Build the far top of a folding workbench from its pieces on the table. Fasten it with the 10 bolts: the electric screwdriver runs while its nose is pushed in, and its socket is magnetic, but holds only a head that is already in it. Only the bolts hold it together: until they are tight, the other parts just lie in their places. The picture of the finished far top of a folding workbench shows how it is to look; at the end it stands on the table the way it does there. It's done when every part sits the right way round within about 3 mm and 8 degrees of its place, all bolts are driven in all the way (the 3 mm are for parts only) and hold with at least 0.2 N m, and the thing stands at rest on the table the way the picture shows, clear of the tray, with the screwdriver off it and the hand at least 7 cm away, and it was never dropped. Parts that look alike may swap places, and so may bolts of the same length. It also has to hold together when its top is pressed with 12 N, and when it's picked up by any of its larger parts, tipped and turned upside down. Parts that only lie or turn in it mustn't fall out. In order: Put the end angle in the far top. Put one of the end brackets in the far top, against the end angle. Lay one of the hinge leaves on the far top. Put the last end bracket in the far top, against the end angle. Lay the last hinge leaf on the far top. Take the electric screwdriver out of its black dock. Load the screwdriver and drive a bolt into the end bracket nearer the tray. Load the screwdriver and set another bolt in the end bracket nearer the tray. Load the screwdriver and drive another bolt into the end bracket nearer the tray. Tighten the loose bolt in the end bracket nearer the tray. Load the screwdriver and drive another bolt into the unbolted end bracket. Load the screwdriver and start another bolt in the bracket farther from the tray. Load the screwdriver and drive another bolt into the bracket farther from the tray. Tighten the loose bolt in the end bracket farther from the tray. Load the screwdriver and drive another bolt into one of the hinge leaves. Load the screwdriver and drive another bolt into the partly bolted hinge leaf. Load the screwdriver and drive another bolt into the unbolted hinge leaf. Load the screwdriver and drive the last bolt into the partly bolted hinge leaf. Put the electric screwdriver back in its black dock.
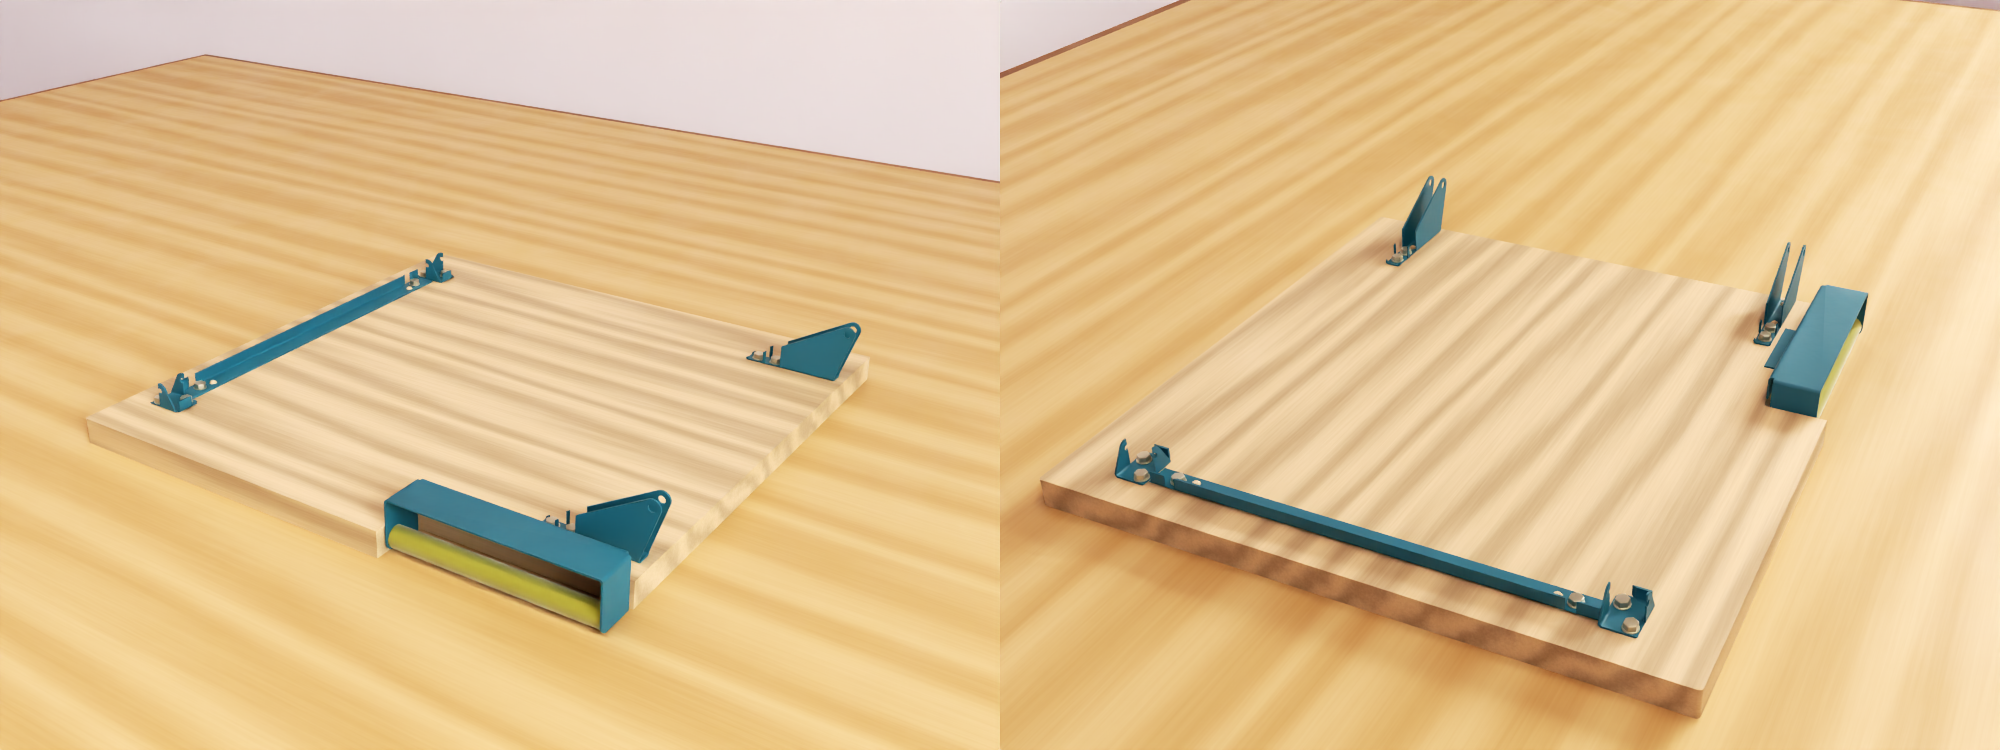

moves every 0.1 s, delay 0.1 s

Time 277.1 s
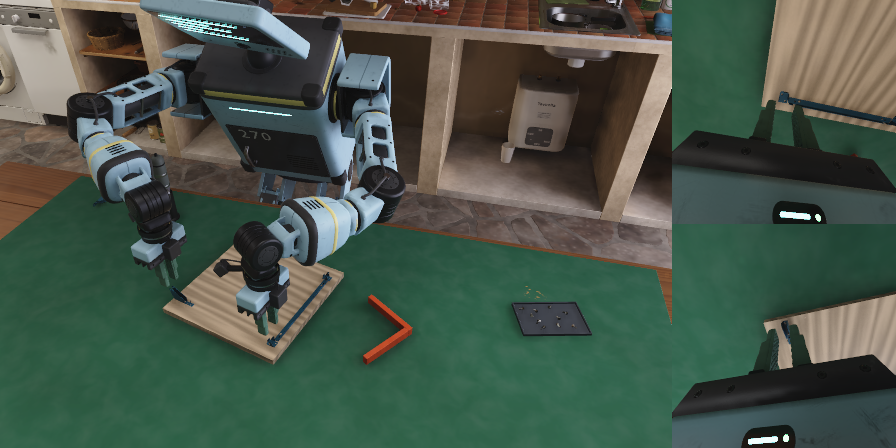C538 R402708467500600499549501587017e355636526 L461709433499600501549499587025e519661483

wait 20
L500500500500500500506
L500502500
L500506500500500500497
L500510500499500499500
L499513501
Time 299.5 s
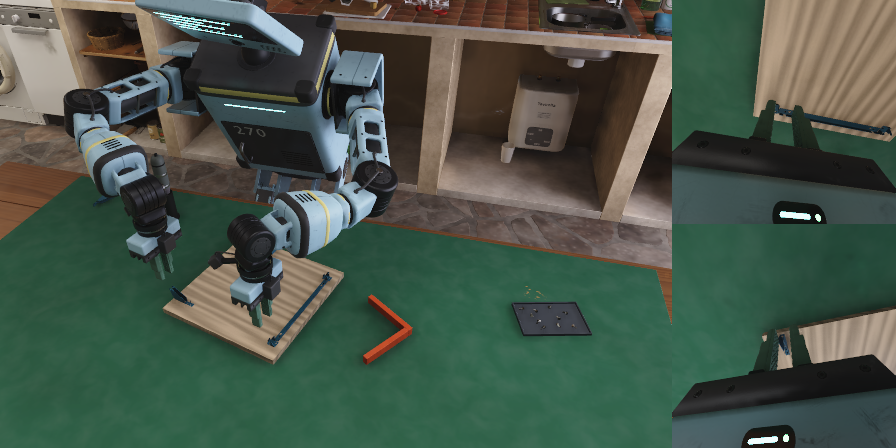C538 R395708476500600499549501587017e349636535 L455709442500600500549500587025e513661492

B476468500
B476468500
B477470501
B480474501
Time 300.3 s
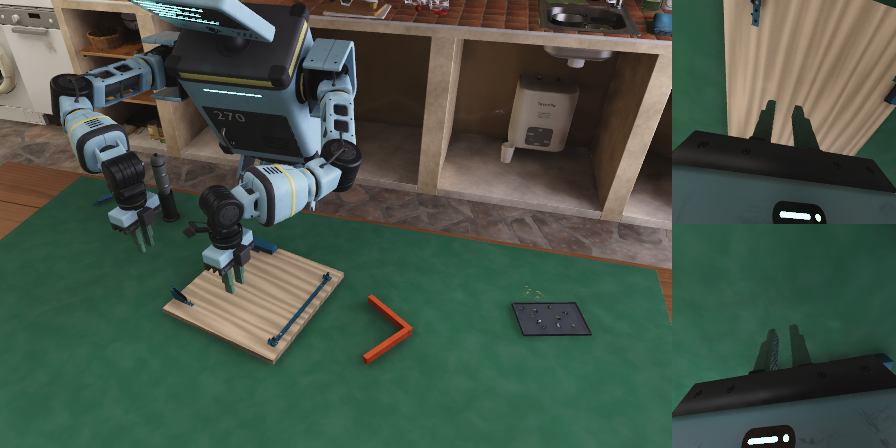C538 R379708497500600499549501587017e333636556 L439709463500600500549500587025e498661512

hold
hold
hold
hold
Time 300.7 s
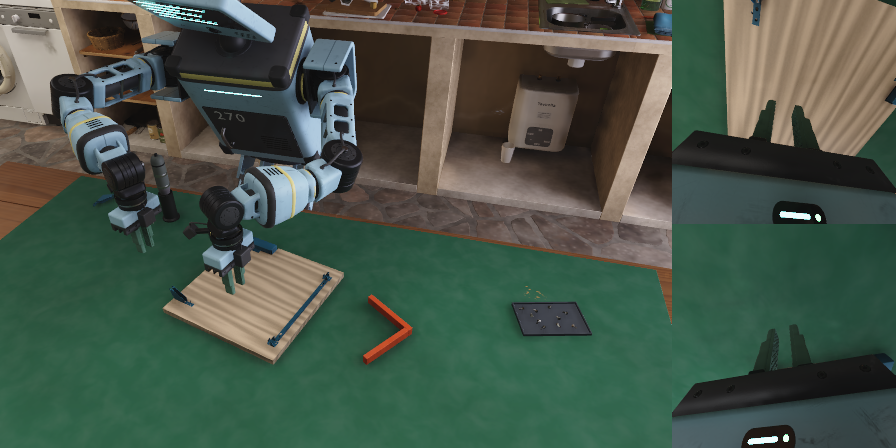C538 R379708496500600499549501587017e333636556 L440709462500600500549500587025e498661512

hold
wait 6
R500499500
R500497501
R498494503500502500500
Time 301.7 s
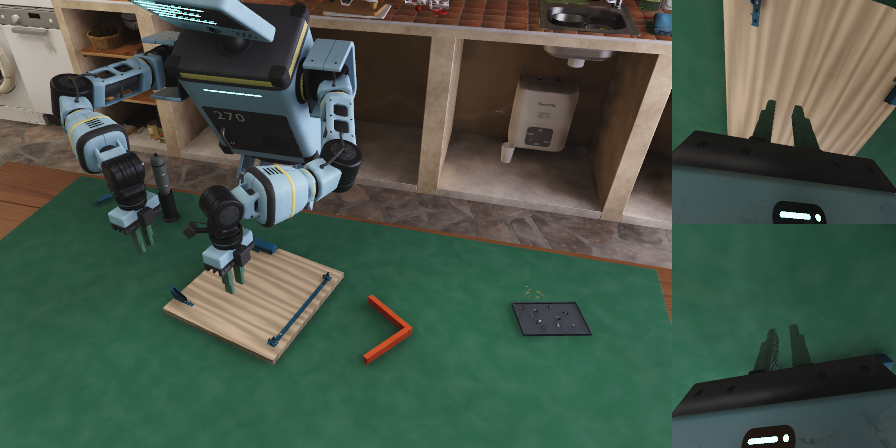C538 R379708497500600499549501587017e333636556 L440709463500600500549500587025e498661513

R494494508500506500500
R489496514500510500524
R482499523500516500500
R476501530500521500500
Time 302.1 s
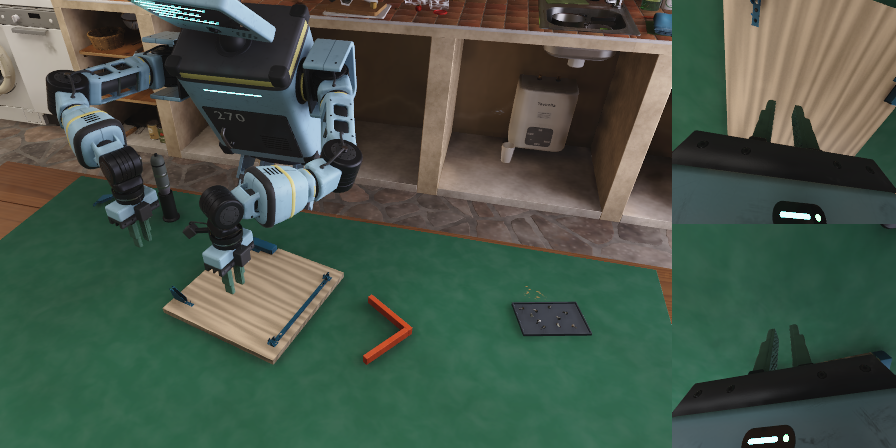C538 R377706500500600499556501583024e329634559 L440709463500600500549500587025e498661513

R474501535500524499500
R473499537501526499500
R472499538501527500500
R471500539501527500500e471493534
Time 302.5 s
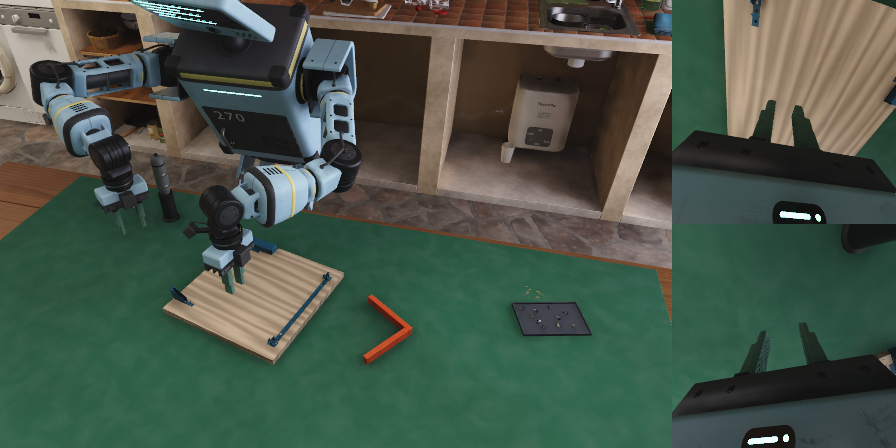C538 R365706515500600499582500558041e314632570 L440709463500600500549500587025e498661513

R470502540501527500500 Le500500500
R471504540501526500500e474500539
R470506540501526500500
R471500537500526500500
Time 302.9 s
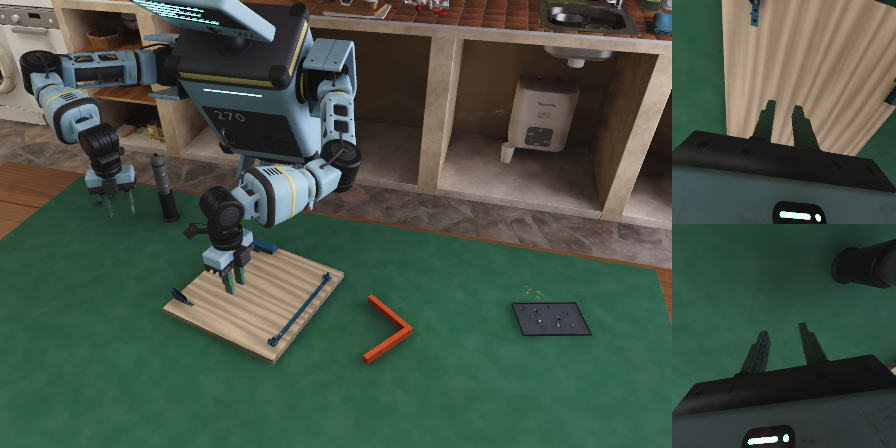C538 R352707533500600500598500520041e302631587 L440710463500600500549500587025e498661513

R470502539501527500500
R470501539501527500500
R470501539501526500500e486508552
R471500537501526500500
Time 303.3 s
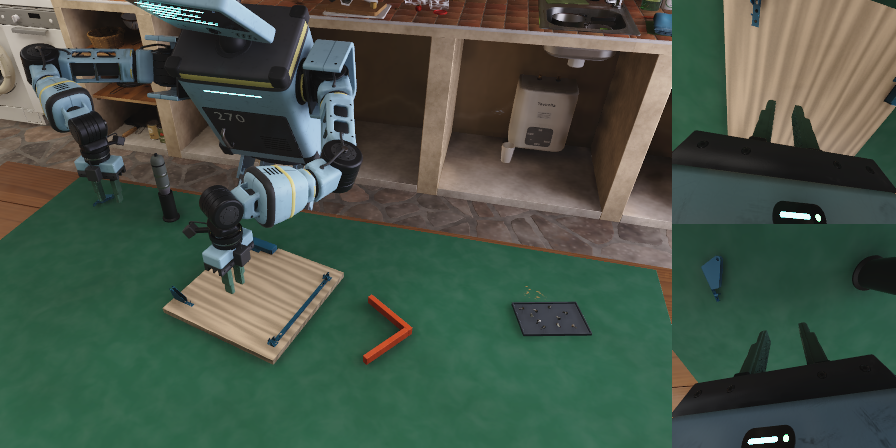C538 R337708552500600500596500474041e291635615 L440709463500600500549500587025e498661513

R472501535500525500500
R474504534501523500500
R478506529501519501500
R484509522500514501500
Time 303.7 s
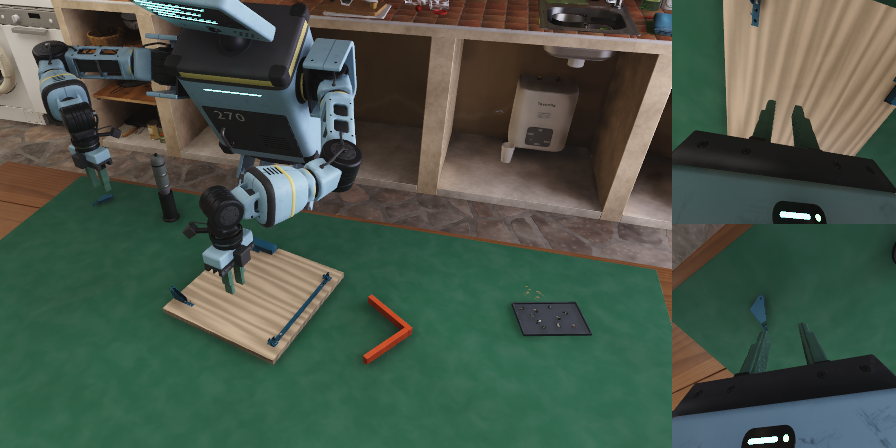C538 R327708566501600500582499443041e289640632 L440709463500600500549500587025e498660513

R491513513500509500500
R496515505501504500500
R498513500
R499509499
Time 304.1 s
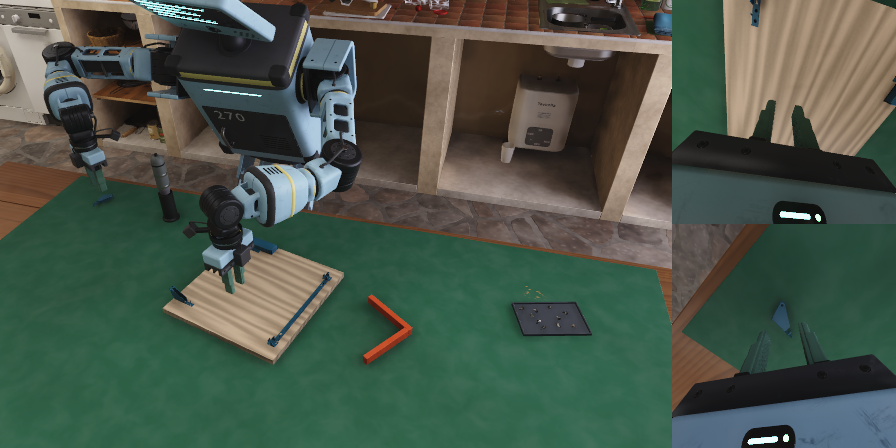C538 R322713572500600500573500432041e290644641 L440709463500600500549500587025e498660513

R500504500
hold
hold
hold
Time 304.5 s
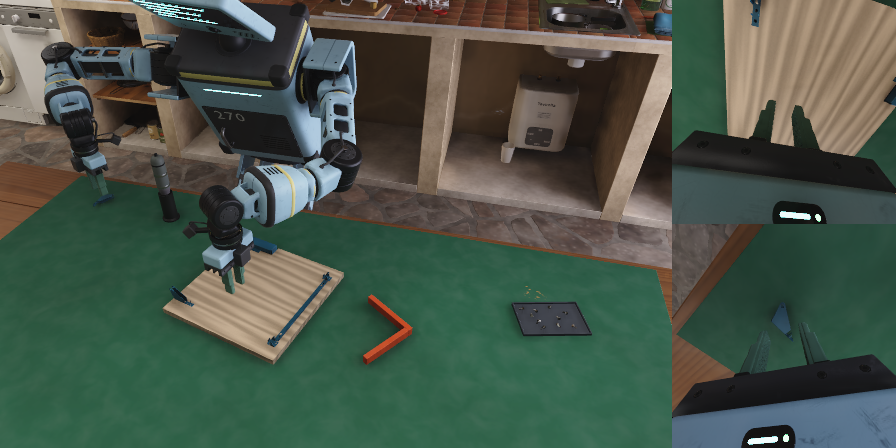C538 R322716572500600500573500432041e290644640 L440709463500600500549500587025e498660513

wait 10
R500502500
R499504501
R498506502
R498508503
R500511503
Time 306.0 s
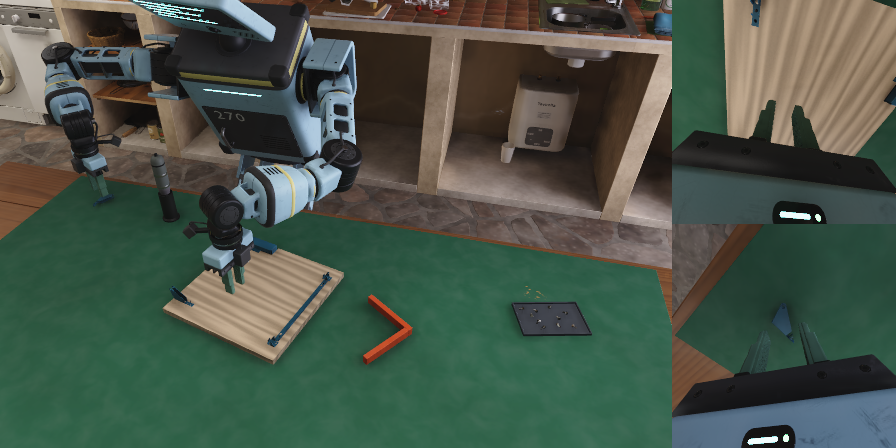C538 R321717573500600501573500432041e290644640 L440709463500600500549500587025e498660513

R501512502500501500500
R500510501
R500507501
R500504500
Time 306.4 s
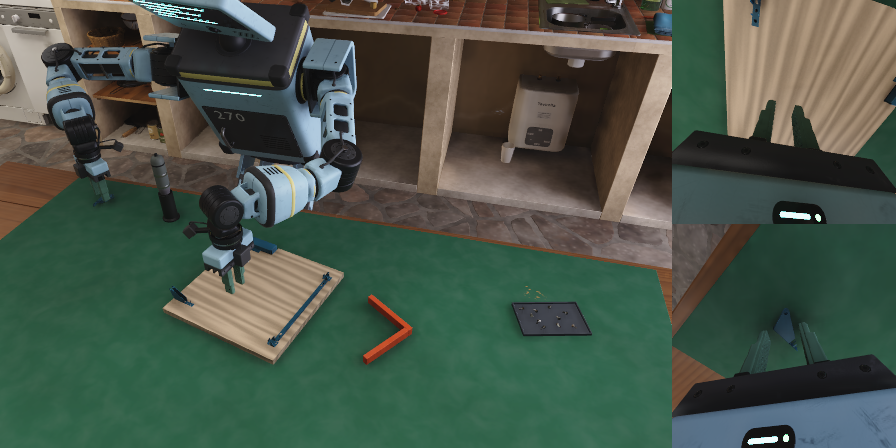C538 R321722574500600501572500431041e290645640 L440709463500600500549500587025e498660513

R500503500
R500502500
R500502500
hold
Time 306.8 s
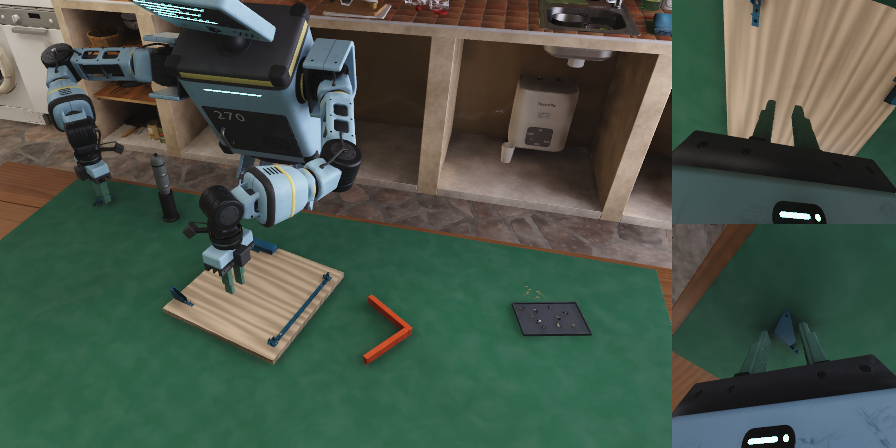C538 R321724574500600501572500431041e289645640 L440709463500600500549500587025e498660513

R500501500
hold
hold
R500500500499500500460
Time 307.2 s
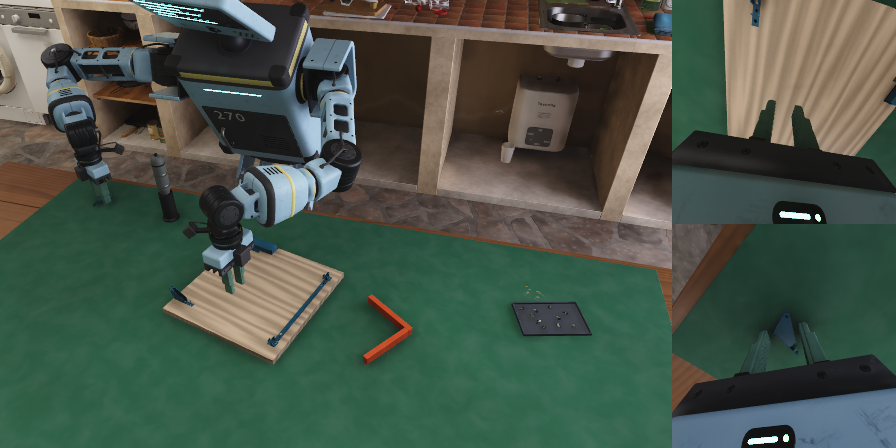C538 R321724574500600501572500431041e289645639 L440709463500600500549500587025e498660513

hold
R500500500500500500500
hold
R500499500
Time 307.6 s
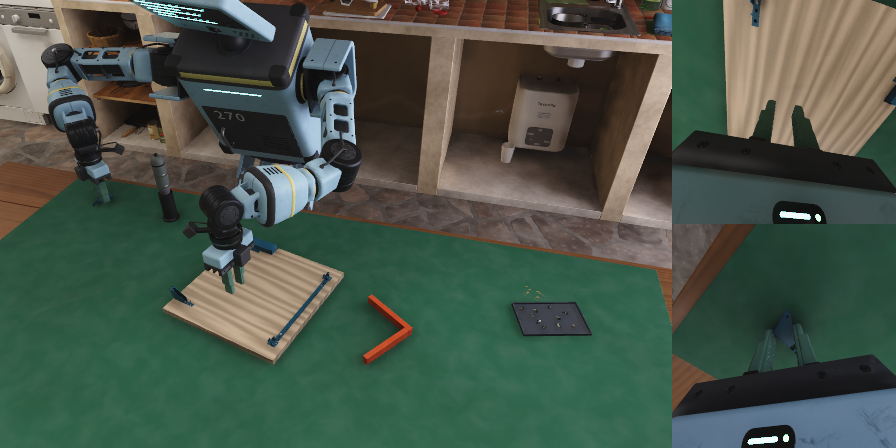C538 R321724574500600500572500431026e289645640 L440709463500600500549500587025e498660513

R500496500
R501492501
R501485501
R501479501
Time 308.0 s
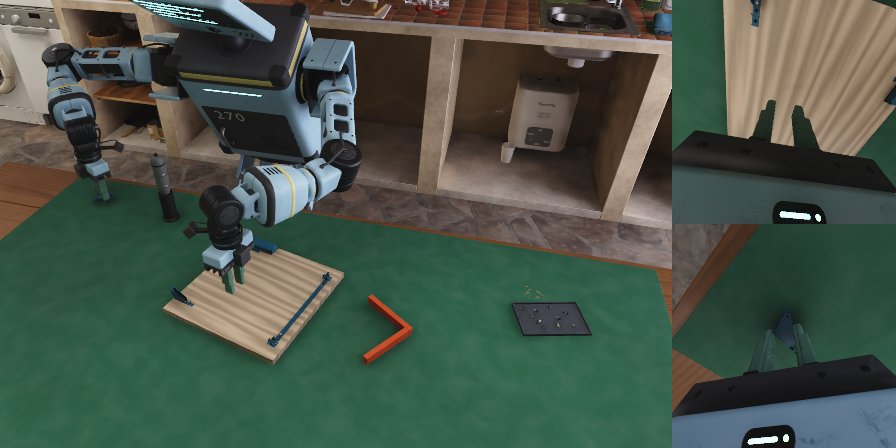C538 R322720574500600500572500431026e290645641 L440709463500600500549500587025e498660513

R500478501
R500481501
R500488500
R500493498
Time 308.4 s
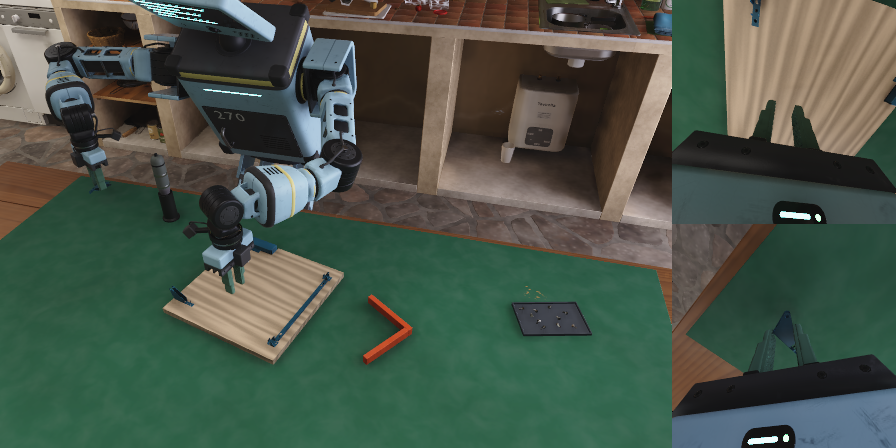C538 R322713574500600500572500431026e290645643 L440709463500600500549500587025e498660513

hold
hold
hold
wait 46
R500498500
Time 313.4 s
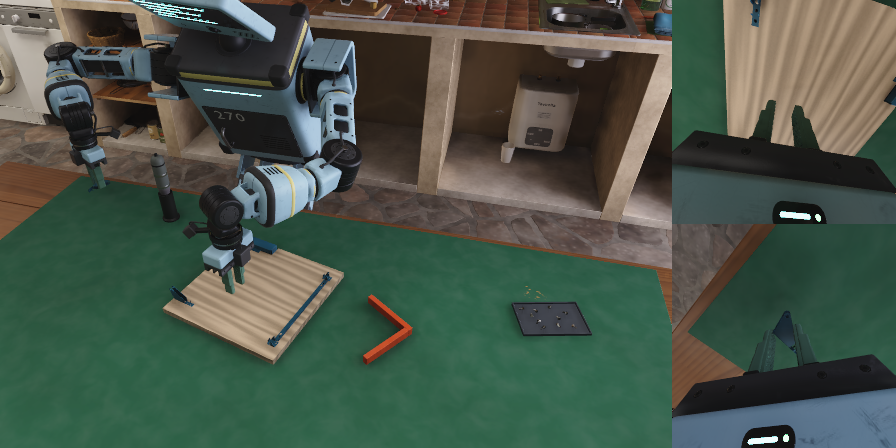C538 R322712574500600500572500431026e290645643 L440709463500600500549500587025e498660513

R500493500
R501485500
R501475500
R500465501
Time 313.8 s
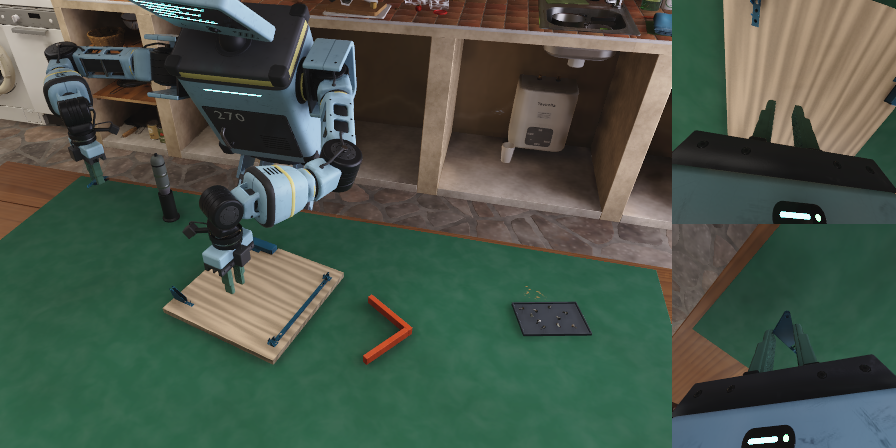C538 R322707574500600500572500431026e290644644 L440709463500600500549500587025e498660513

R499456501
R498451501
R498452500
R500456497501499499500 L500498500500500500503
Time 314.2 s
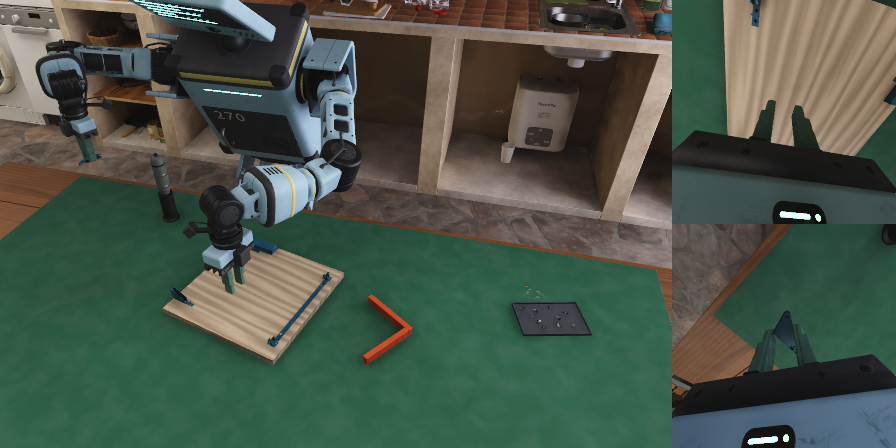C538 R321687574500600499573500431026e290643644 L440709463500600500549500587025e498660513

R505460493501499498500 L499494500
R511467489501497496500 L499487500500499500500
R518478485501495493500 L498480501500497500496
R526488480501493490500 L497479505499494501500
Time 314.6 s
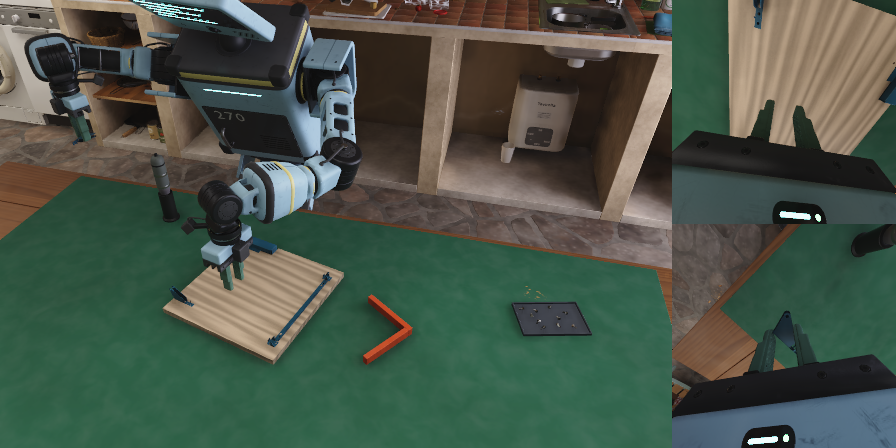C538 R326670570506600501576496435026e289636635 L439703463500600500547500588024e498658512

R535495474500491488500 L495485511498488503500
R540498469500490486500 L493490516497482504500
R541499467499490484500 L490493520496477505500
R541499467499490484500e506491465 L488494522496475506500
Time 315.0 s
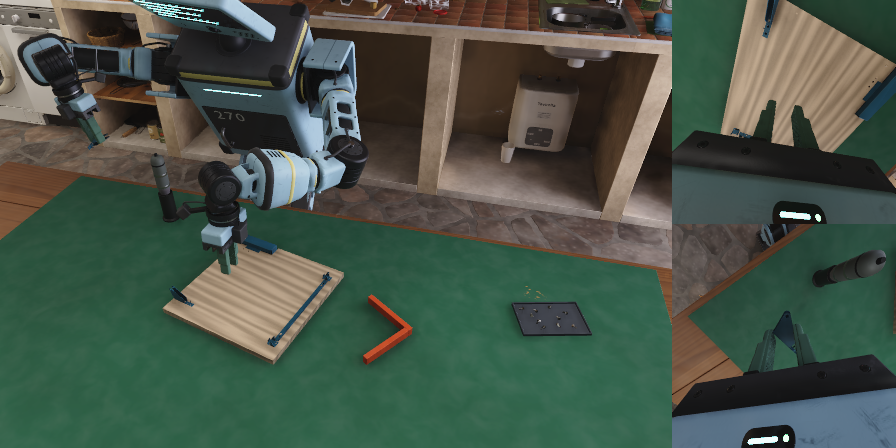C538 R340668559523597504581483445026e290632624 L436698468496600495527506596024e501658512

R542497467498490484500 L489493522497474506500
R543496467497490484500 L490493523498473507500
R543499467496490484500 L488492522498473508500
R543501467496491484500 L488495523499473509500
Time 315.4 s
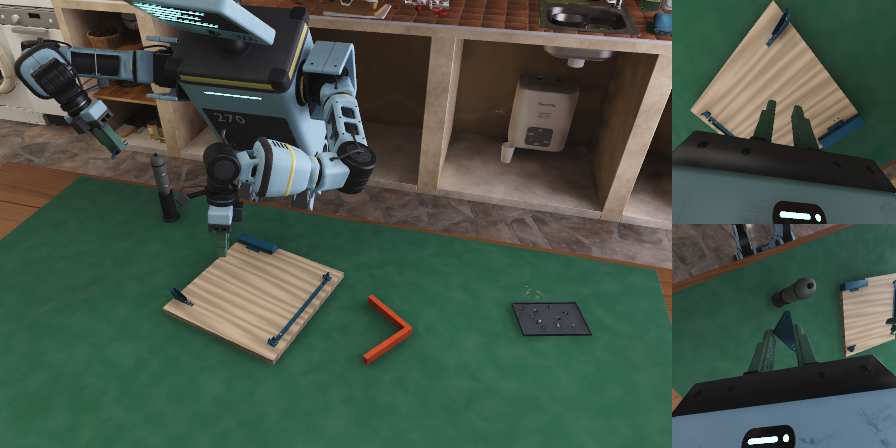C538 R359667544545589507582462459026e293629607 L431695478489598487486512598024e506662513

R541498467496491483500 L488493523499473509500
R540497468495491483500 L489493523499473509500
R538498469494492484500e515511468 L489494523500474510500
R537498469494493484500 L489494523500474511500
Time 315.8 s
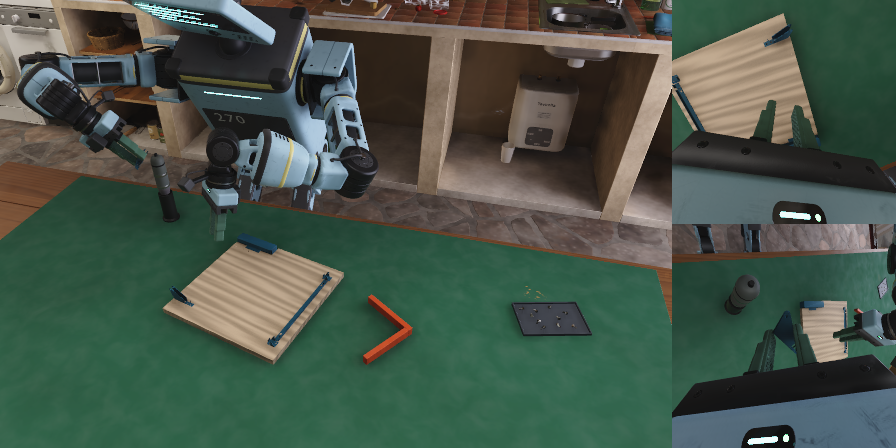C538 R380666528567574510574437475026e301634587 L426692490481596478442507581024e507667515

R539497467494493483500 L489493523501474511500
R539497467493494484500 L488493522501475512500e496504503
R537498469493495485500 L487494522502475513500e497498502
R532503473494496487500 L488494523502475513500
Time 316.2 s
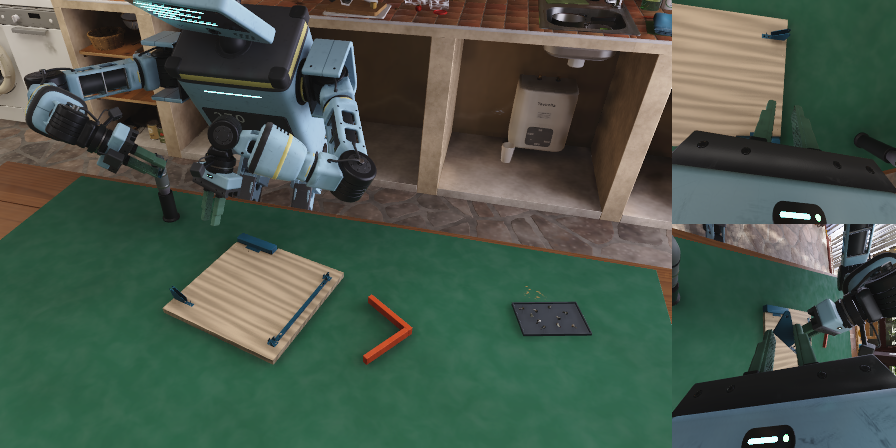C538 R395665516580559511560421487026e308640576 L421689498474592470418496557024e506670515

R524513479496497490500 L488495524503475513500e491504500
R515522486497498493500 L487493524503476514500e491499498
R509534492498499496500 L487492524503476514500e490496497
R504543497 L489493523504477514500e490495498
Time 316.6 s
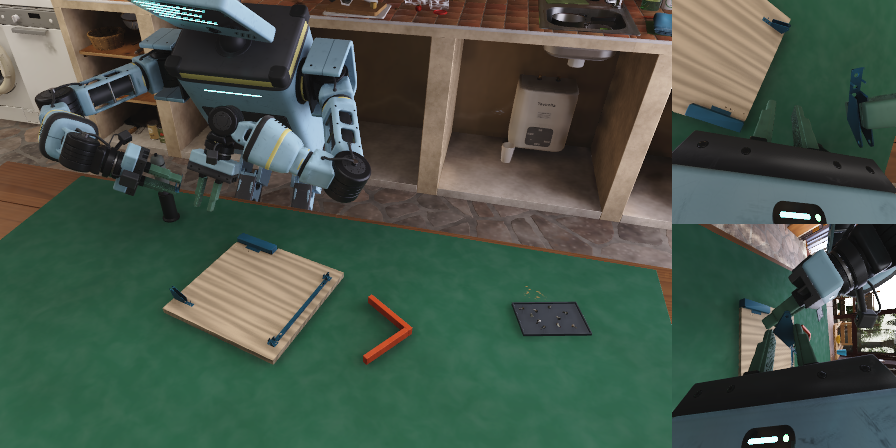C538 R404672508587548513549413494026e317648567 L415686509468587463406475523024e503670515

R501545500 L490495522504480513500e491493497
R499541501 L491497517503483512500e492494498
R499535501 L492501510503487509500
R499526500 L492505504502492506500
